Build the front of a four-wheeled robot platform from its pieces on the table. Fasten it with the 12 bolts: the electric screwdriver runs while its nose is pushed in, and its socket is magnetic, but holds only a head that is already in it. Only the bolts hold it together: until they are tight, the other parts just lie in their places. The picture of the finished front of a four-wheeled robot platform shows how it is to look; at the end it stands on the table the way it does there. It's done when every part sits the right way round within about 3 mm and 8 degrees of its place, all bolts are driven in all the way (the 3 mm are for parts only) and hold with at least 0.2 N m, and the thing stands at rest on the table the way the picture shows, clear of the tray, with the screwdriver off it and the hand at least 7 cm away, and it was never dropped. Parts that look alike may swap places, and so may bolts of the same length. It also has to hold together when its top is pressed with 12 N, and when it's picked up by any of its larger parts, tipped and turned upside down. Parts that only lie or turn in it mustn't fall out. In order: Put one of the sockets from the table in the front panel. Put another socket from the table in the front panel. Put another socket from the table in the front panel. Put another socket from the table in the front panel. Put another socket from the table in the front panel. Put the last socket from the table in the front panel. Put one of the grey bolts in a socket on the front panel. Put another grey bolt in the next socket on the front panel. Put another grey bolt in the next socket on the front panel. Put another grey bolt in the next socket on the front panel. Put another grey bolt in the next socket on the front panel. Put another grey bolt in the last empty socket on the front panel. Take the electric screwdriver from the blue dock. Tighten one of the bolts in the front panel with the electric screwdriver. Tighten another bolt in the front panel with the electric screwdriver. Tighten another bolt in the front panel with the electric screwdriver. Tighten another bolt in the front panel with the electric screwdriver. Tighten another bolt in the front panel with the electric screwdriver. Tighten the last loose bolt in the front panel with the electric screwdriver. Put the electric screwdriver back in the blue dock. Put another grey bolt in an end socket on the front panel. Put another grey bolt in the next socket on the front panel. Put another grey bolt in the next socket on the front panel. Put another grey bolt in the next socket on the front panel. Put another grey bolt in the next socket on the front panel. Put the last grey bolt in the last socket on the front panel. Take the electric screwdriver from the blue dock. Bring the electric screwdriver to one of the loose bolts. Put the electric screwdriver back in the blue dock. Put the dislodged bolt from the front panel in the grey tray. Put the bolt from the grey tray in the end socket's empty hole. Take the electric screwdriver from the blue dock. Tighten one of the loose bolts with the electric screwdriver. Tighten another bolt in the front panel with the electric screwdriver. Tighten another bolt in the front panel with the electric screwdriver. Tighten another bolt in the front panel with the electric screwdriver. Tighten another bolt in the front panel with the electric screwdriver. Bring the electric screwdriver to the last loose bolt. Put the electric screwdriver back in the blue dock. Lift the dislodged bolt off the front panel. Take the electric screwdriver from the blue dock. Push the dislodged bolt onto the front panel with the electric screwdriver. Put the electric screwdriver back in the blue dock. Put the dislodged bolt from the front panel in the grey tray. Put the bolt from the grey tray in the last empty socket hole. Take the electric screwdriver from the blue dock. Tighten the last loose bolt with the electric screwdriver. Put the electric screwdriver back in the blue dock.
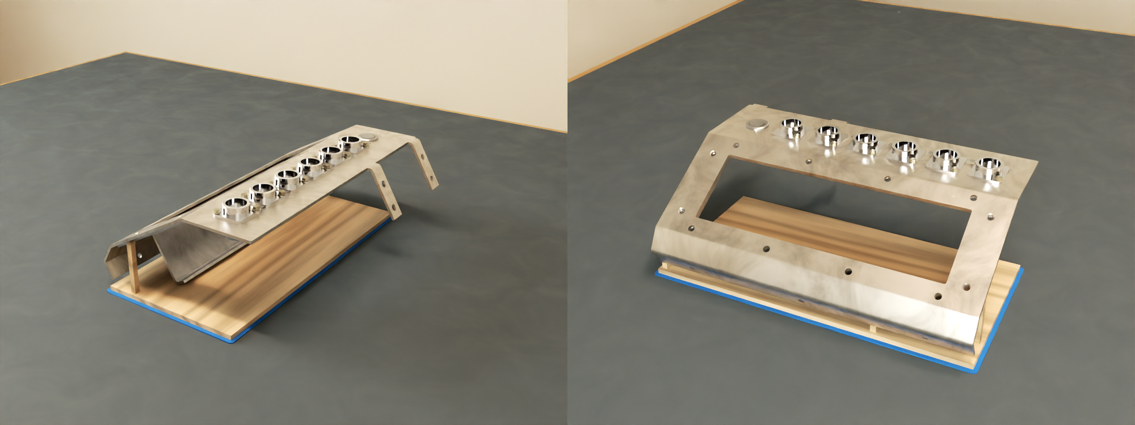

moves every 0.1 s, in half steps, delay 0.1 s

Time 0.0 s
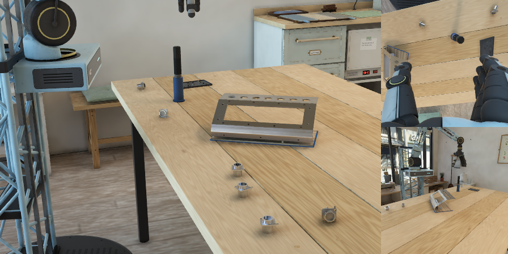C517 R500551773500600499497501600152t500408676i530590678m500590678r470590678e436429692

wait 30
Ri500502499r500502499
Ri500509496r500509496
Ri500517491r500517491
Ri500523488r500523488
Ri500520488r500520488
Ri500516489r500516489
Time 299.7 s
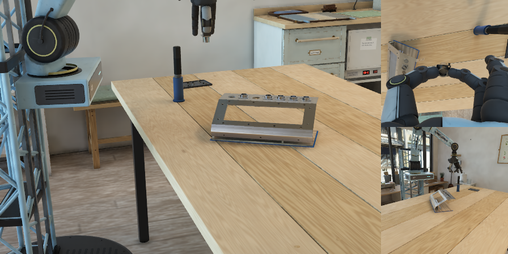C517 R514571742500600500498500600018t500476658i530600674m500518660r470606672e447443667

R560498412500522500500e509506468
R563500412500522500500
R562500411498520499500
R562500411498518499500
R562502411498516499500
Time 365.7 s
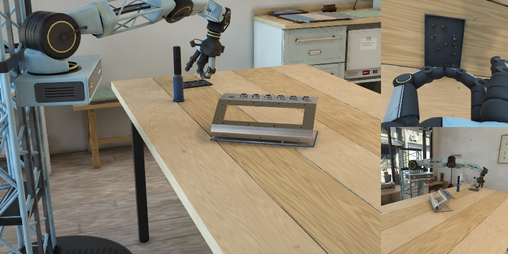C517 R512634858472596500464490593000t500488657i530610668m500509660r470611667e484542756

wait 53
R505488488
R513474472
R525464445500504500500
R533460423500506500500
R538460411500522500500
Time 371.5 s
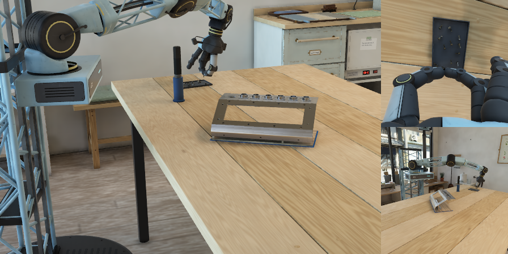C517 R515630853473596500465490593000t500488657i530610668m500509660r470611667e489535749

R536460407503544500500e552414385
R534460406503562500500
R537458403503572500500
R536458405504580498500
R536464407504586498500
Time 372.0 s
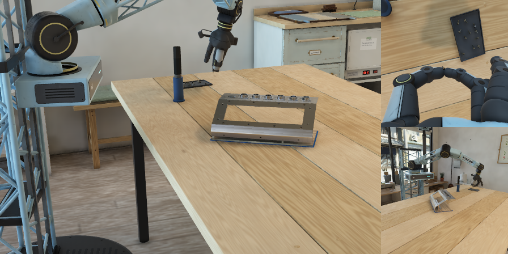C517 R525619829477597513507488599000t500488657i530610668m500509660r470611667e500510720

R535468412503588497500e473394423
R534472416500588497500
R530478418500588497500
R528482419501588496500
R529484422499588494500
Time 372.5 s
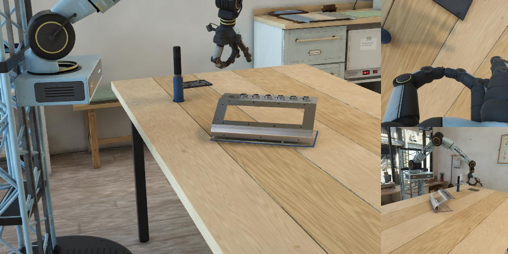C517 R534611805498597526577485562000t500488657i530610668m500508660r470611667e490481702

R532484425497588495500
R528488429495586496500
R525490432495584496500
R524492434494586498500
R525492435493588496500
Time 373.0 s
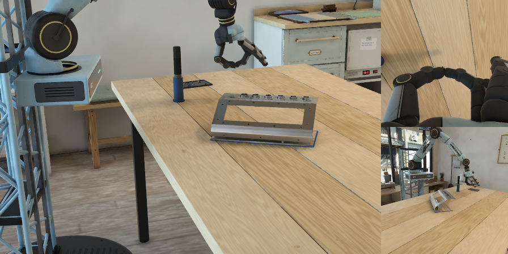C517 R543608785520596517597482486000t500488657i530610668m500508660r470611667e470464710

R528494432493588496500e453498562
R528494432491588498500
R531494429492588501500
R531494432492588501500
R533494429492588501500
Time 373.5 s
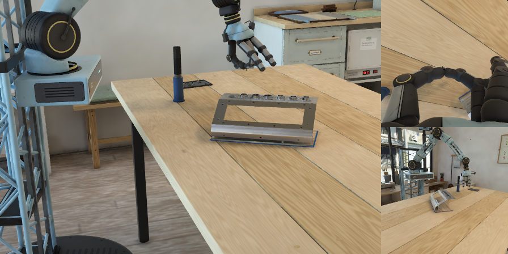C517 R551606766525597492555479419000t500488657i530610668m500508660r470611667e460463723

R536494426492588504500
R537496421492588504500e534540518
R538496417493588505500
R542496413496586505500
R544496409496586505500
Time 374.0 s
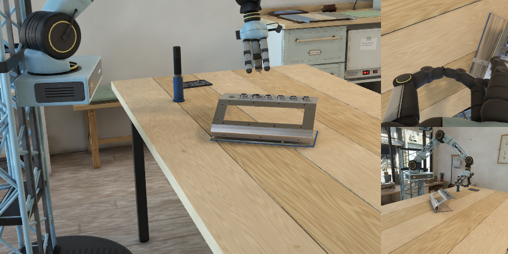C517 R560604744507596473477475406000t500488657i530610668m500508660r470611667e466472729

R544498404498582506500
R542500400498576506500
R542500397499564504500
R543502398500550503500
R542504400500532503500
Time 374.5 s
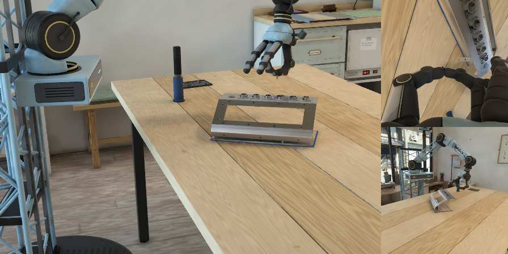C517 R572603718483595475421471446000t500488657i530610668m500508660r470611667e482483723

R542506400
R541508404500502500500
R539510407
R532514425
R519516453
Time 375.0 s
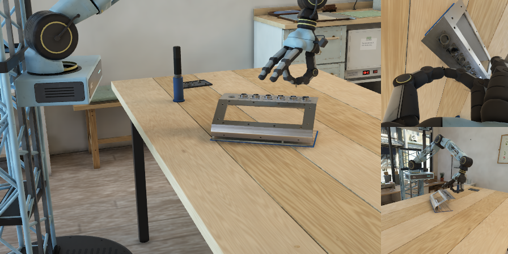C517 R583605692478595478414470458000t500488657i530610668m500508660r470611667e493490711

R508514478
hold
hold
hold
R500500500
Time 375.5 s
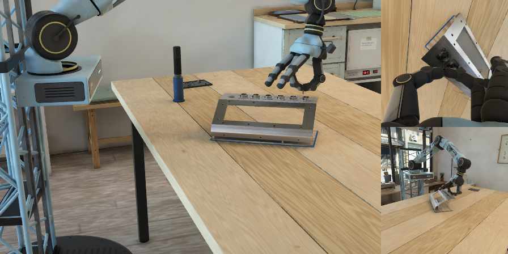C517 R586608685478595478414471458000t500488657i530610668m500508660r470611667e496492708

hold
hold
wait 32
R498500499
R497504495
R496506492
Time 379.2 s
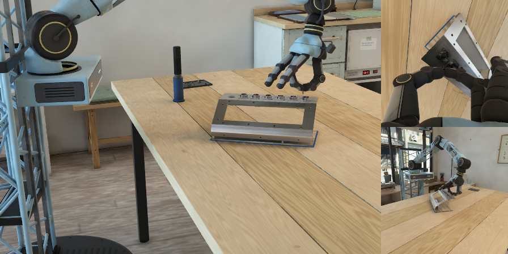C517 R586608685479595477414471458000t500488657i530610668m500508660r470611667e496492708

R496508492
R497508495
R498506496
hold
hold
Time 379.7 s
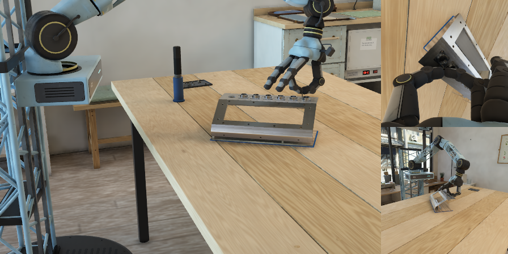C517 R585610683479595477414471458000t500488657i530610668m500508660r470611667e496492707

R500500500
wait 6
R500502500
hold
R500502500
R500502500
R500504500
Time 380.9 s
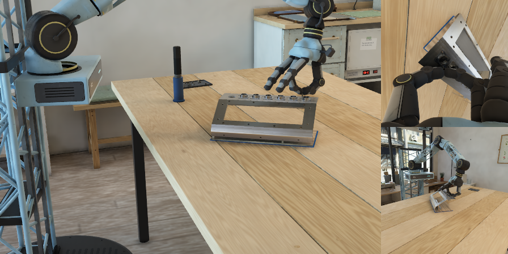C517 R585611683479595477414471458000t500488657i530610668m500508660r470611667e496493707

R500504497
hold
R498502499
hold
hold
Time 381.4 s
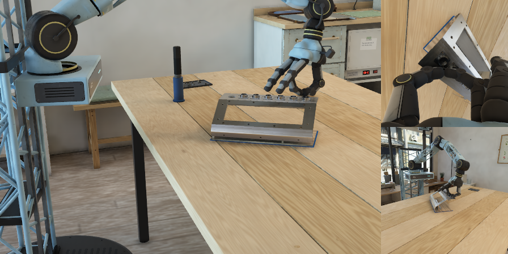C517 R585612683479595477414471458000t500488657i530610668m500508660r470611667e497493707

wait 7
R501502498
hold
R500502500
Rt500501500i500507495m500500499r500506496
Rt500499500i500510492m500501500r500510493
Rt500496500i500511491m500505500r500510492
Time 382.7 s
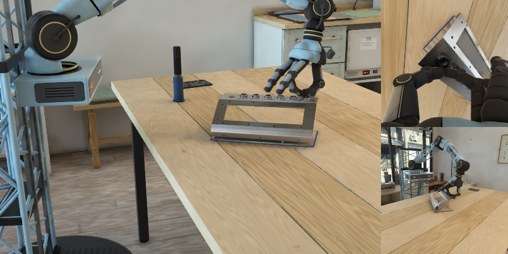C517 R585612683479595477414471458000t500488657i530611668m500508660r470611667e497493707

Ri500509493r500508494
Rt500498500r500505496
Ri500503498r500503497
Rr500501499
R500498500t500500501
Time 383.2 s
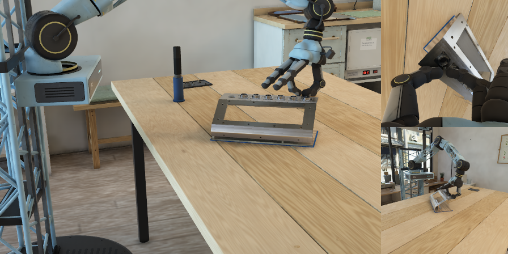C517 R585612683479595477414471458005t500485657i530624657m500513660r470623658e497493707

R500494500
R500490500
R500488500t500498500m500502500
R498486499
R498486499
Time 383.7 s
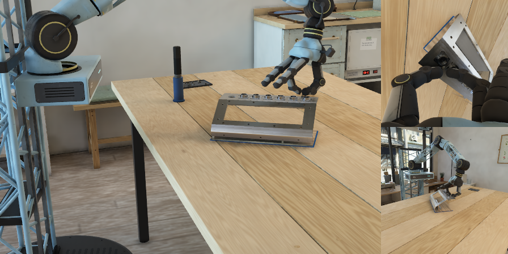C517 R585610683479595477414471458006t500484658i530624657m500513660r470624657e496493707

hold
hold
hold
hold
hold
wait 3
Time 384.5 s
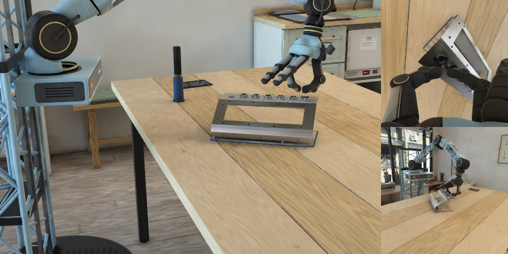C517 R585609683479595477414471458009t500483658i530624657m500515660r470624657e496492707

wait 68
R500496500
R501476498
R501452498
R500424500e483466486
R499406504
R489404519502498501500
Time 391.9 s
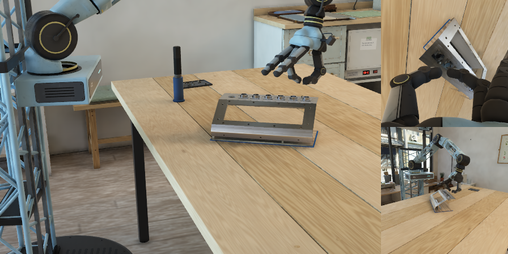C517 R585599683479595477414471458009t500483658i530624657m500515660r470624657e493487706

R477418543502496501500
R465444567503494500500
R455470579503490500500
R448488587503488500500
R446498590503488500500
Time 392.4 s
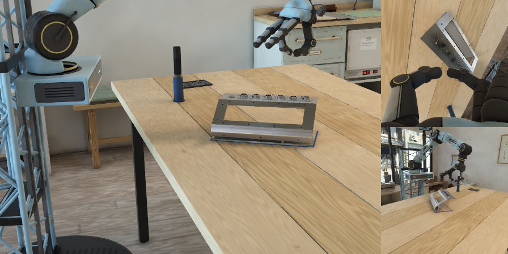C517 R578581696481596478416472453009t500483658i530624657m500515660r470624657e482475709

R448500590504488498500
R450500591506488499500
R449500593504486501500
R447502591504486501500
R447500588506486499500
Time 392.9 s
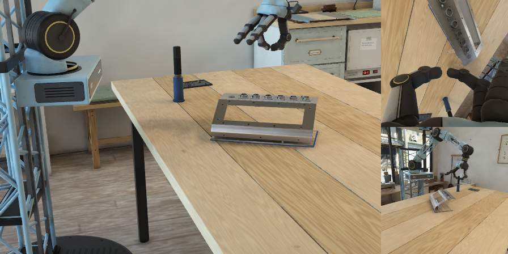C517 R564581721484597480422475443009t500483658i530624657m500515660r470624657e470467718

R447496588507484501500
R447496588507482501500
R447498588506484499500
R447500586507484501500
R447498586507482501500
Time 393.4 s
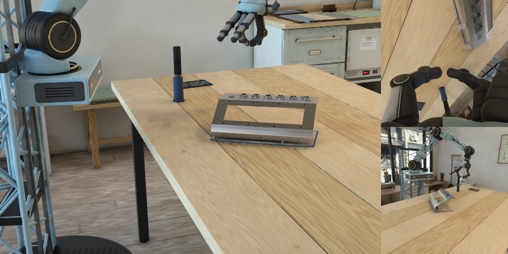C517 R549581745487598482431479430009t500483658i530624657m500515660r470624657e459462724

R447498586507482501500
R444498589507482501500
R448500590507482501500
R450500588507484501500
R448500590507484501500
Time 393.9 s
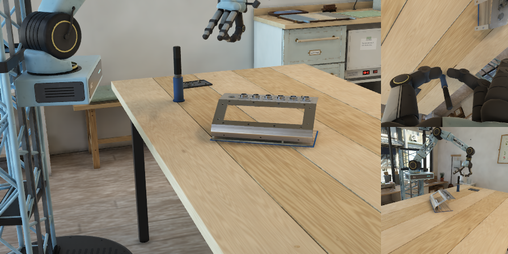C517 R534580769490599486444483419009t500483658i530624657m500515660r470624657e450460728

R448500590507482501500
R447500591506482502500e489504517
R447502591507484504500
R447502588507484504500
R447502588506484502500
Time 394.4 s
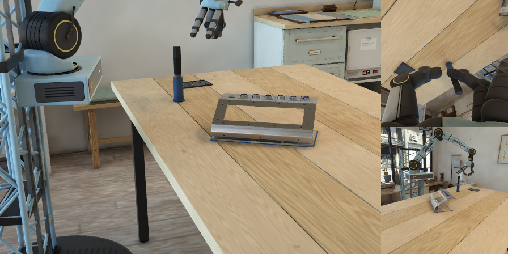C517 R520581793490599490458487410009t500483658i530624657m500515660r470624657e446461734

R447502588506484502500
R450500588507484501500
R451496587506486502500
R450496588506486502500
R450502588506488502500
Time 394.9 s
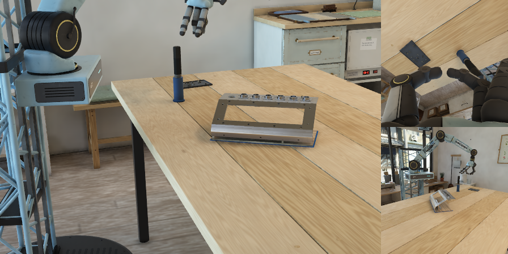C517 R506581817489599494472491404009t500483658i530624657m500515660r470624657e443466742

R451508584506488502500
R456528578506488502500
R462552567504490501500
R474578546503492503500
R487594525503494503500
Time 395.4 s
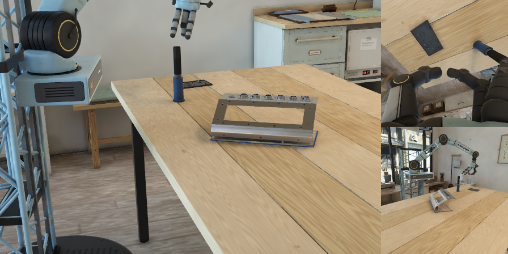C517 R493586839488599496483494402009t500483658i530624657m500515660r470624657e441474753

R496602507
R498604499
R498606499
R498608499
R498604499
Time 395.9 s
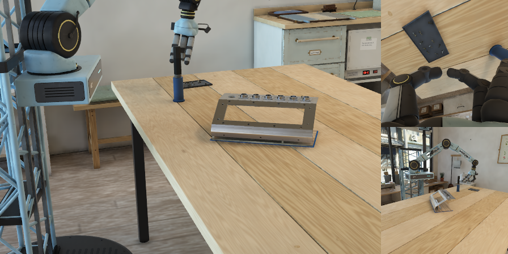C517 R491614843487599496486494401009t500483658i530624657m500515660r470624657e445487761

R498594499
R501568498
R503540500
R500516500
R500504500
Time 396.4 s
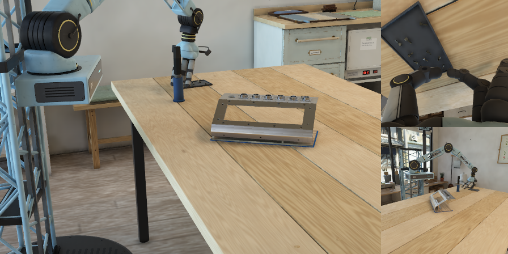C517 R491635843487599496486495401009t500483658i530624657m500515660r470624657e448498767

hold
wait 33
Rt500502500m500499500
R500506500t500502499m500498499r500499501
R499514502i500497502r500495504
R497516500i500496503m500498499r500493506
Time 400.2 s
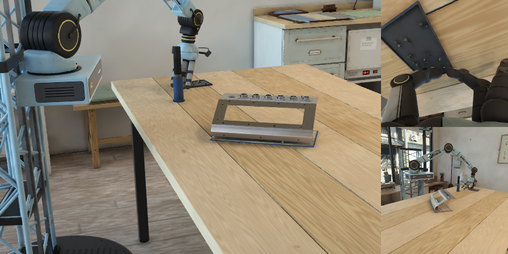C517 R491636843487599497486495401007t500484658i530624657m500514660r470624657e448499767

R497512500i500496503r500493505
R498506499t500501500i500494505r500494504
R500504500t500500501i500504496m500500501r500506495
R500502500r500508494
Ri500506495
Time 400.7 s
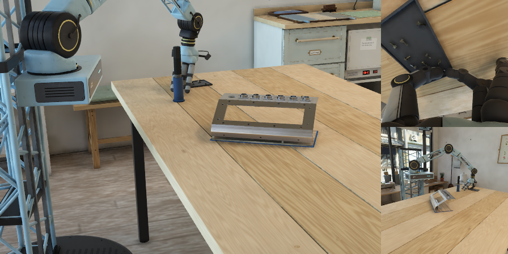C517 R491639843487599497486495401005t500485657i530618662m500513659r470617663e448501768

R500500500r500503497
Rm500501501r500501499
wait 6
Rm500502501
hold
hold
hold
Rt500503500m500498501
Rt500505500m500495500
Rt500505500
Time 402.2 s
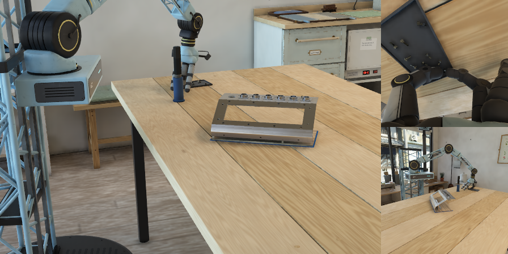C517 R491640843487599497486495401005t500484658i530625657m500513660r470625657e448501768

Rt500505500m500495500
Rt500500499m500499499r500499501
Ri500496504m500498498r500495504
Ri500493506r500493506
Rr500493506
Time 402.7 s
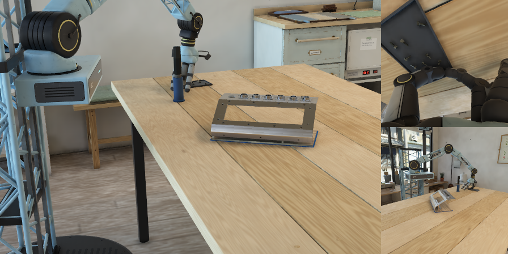C517 R491640843487599497486495401000t500487658i530624657m500510660r470624658e448501768

Ri500497502r500494505
Ri500497502
Ri500497502r500497502
Ri500496503
hold
R502498501
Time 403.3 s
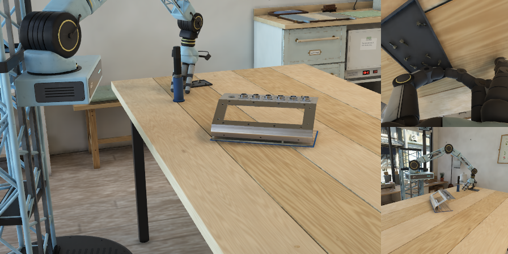C517 R491640843487599497486495401000t500487658i530616664m500510660r470615665e448501768

R502496501501500498500
R502496504503500500500
R504498508504500501500
R504500511504500498500
R504502511504500498500
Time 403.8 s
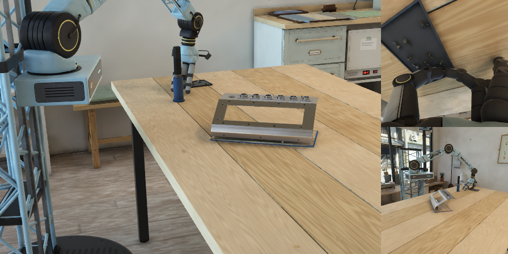C517 R491639844487599499486497401000t500487658i530614666m500510660r470614665e449501768

R501500508
R503502503m500499500
R500504500
R500502500i500499500m500501500
Rt500499500
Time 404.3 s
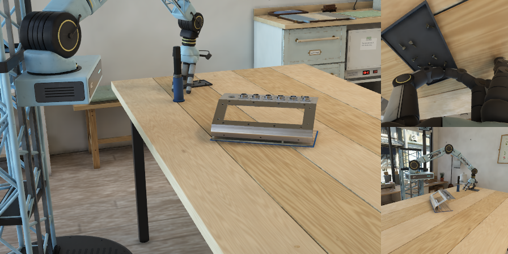C517 R492640846488599500486498401000t500487658i530615665m500510660r470614665e449502768

Ri500499501
Rt500498500m500502500
Rt500497500m500502500
Rm500503500
Ri500498501
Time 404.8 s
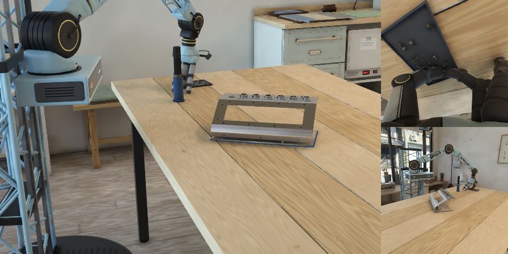C517 R492640846488599500486498401004t500484658i530616664m500512660r470614665e449502768

hold
Ri500498502
hold
R500498500i500497502
R498492499
R498486499i500496502
